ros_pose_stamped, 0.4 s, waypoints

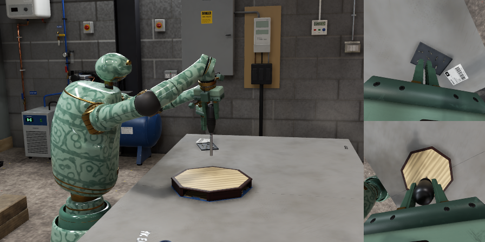R 580 -248 1060, 13 22 -97, 87 -50 0, 36. L 596 362 880, 0 -1 -100, -36 93 -1, 7. Base. Camera 417 -1952 1373, 3 98 -19, 100 -3 -2
right_pose: {position: {x: 0.5796, y: -0.2479, z: 1.0603}, orientation: {x: -0.858, y: -0.497, z: -0.112, w: 0.066}}
right_gripper: {position: 0.0358}
left_pose: {position: {x: 0.5959, y: 0.3617, z: 0.8802}, orientation: {x: 0.185, y: -0.983, z: 0.004, w: 0.003}}
left_gripper: {position: 0.0067}
base: {forward: 0.0000, left: 0.0000, turn_left: 0.000}

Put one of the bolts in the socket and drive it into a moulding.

right_pose: {position: {x: 0.5789, y: -0.2476, z: 1.0578}, orientation: {x: -0.858, y: -0.498, z: -0.112, w: 0.067}}
right_gripper: {position: 0.0258}
left_pose: {position: {x: 0.6044, y: 0.3861, z: 0.8712}, orientation: {x: 0.064, y: -0.998, z: 0.003, w: -0.002}}
left_gripper: {position: 0.0084}
base: {forward: 0.0000, left: 0.0002, turn_left: 0.000}
